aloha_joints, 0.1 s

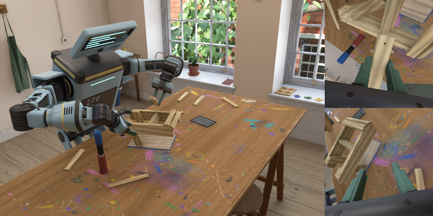R joints 120 55 -95 100 -47 57 -29, 515 -159 255, -1 76 -65, 87 -32 -38, 50. L joints 109 55 -74 119 111 -66 -1, 433 119 272, -1 -64 -77, 88 35 -31, 27. Torso joints 414. Base. Camera 1383 -965 868, -59 70 -40, 78 62 -6
[1.908, 0.960, -1.286, 2.076, 1.935, -1.155, -0.015, 0.24, 2.098, 0.967, -1.657, 1.742, -0.827, 0.992, -0.504, 0.45, 0.414, 0.000, 0.000, 0.000]

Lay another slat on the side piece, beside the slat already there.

[1.981, 0.973, -1.342, 2.087, 1.889, -1.273, 0.010, 0.00, 2.146, 0.896, -1.747, 1.700, -0.937, 1.014, -0.437, 0.45, 0.414, 0.000, 0.000, 0.000]
